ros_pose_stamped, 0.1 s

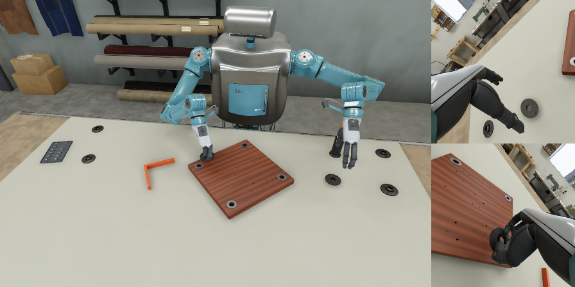R 559 -129 825, -2 0 -100, 92 40 -2, 12, tips 18 29 107, 18 66 108, 6 45 63. L 565 375 902, 0 0 -100, -100 -8 0, 96, tips 15 12 123, 21 -106 124, 4 -106 125. Base. Camera 1351 72 1550, -76 -16 -63, -18 98 -3
right_pose: {position: {x: 0.5591, y: -0.1292, z: 0.8254}, orientation: {x: -0.549, y: -0.836, z: 0.006, w: 0.009}}
right_gripper: {position: 0.0119}
right_thumb: {thumb_x: 0.0178, thumb_y: 0.0286, thumb_z: 0.1066}
right_index: {index_x: 0.0176, index_y: 0.0663, index_z: 0.1076}
right_middle: {middle_x: 0.0062, middle_y: 0.0447, middle_z: 0.0630}
left_pose: {position: {x: 0.5650, y: 0.3746, z: 0.9022}, orientation: {x: 0.736, y: -0.676, z: 0.001, w: 0.001}}
left_gripper: {position: 0.0960}
left_thumb: {thumb_x: 0.0152, thumb_y: 0.0120, thumb_z: 0.1231}
left_index: {index_x: 0.0212, index_y: -0.1057, index_z: 0.1242}
left_middle: {middle_x: 0.0041, middle_y: -0.1062, middle_z: 0.1253}
base: {forward: 0.0000, left: 0.0000, turn_left: 0.000}

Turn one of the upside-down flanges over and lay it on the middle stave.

right_pose: {position: {x: 0.5663, y: -0.0913, z: 0.8254}, orientation: {x: -0.570, y: -0.821, z: 0.002, w: 0.008}}
right_gripper: {position: 0.0000}
right_thumb: {thumb_x: 0.0178, thumb_y: 0.0345, thumb_z: 0.1039}
right_index: {index_x: 0.0185, index_y: 0.0603, index_z: 0.1055}
right_middle: {middle_x: 0.0062, middle_y: 0.0447, middle_z: 0.0629}
left_pose: {position: {x: 0.5649, y: 0.3745, z: 0.9022}, orientation: {x: 0.737, y: -0.676, z: 0.002, w: 0.002}}
base: {forward: 0.0000, left: 0.0001, turn_left: 0.000}
